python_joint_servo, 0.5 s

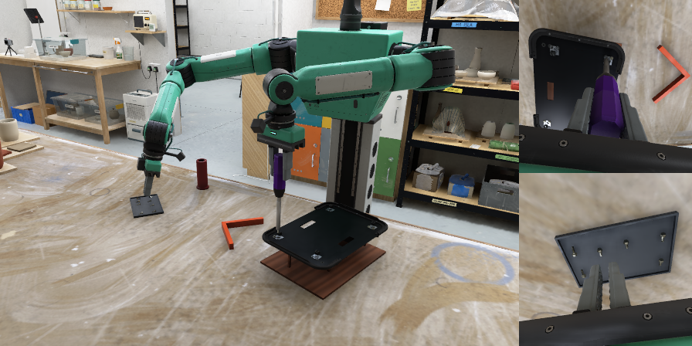R joints 71 63 -94 90 -114 64 -105, 614 -477 46, 19 -15 -97, 64 77 1, 9. L joints 98 17 -101 68 -79 87 36, 704 78 266, -4 1 -100, -25 -97 0, 29. Torso joints 657. Base. Camera 1539 509 650, -80 -47 -38, -51 86 1
right.servo_j([1.232, 1.091, -1.639, 1.566, -1.988, 1.120, -1.836])
right.gripper.move(0.009)
left.servo_j([1.707, 0.296, -1.759, 1.190, -1.372, 1.513, 0.621])
left.gripper.move(0.029)
torso.move(0.657)
base.move(0.000, 0.000, 0.000)

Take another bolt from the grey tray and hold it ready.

right.servo_j([1.222, 1.094, -1.644, 1.564, -2.010, 1.102, -1.836])
right.gripper.move(0.010)
left.servo_j([1.707, 0.297, -1.758, 1.191, -1.371, 1.513, 0.621])
left.gripper.move(0.000)
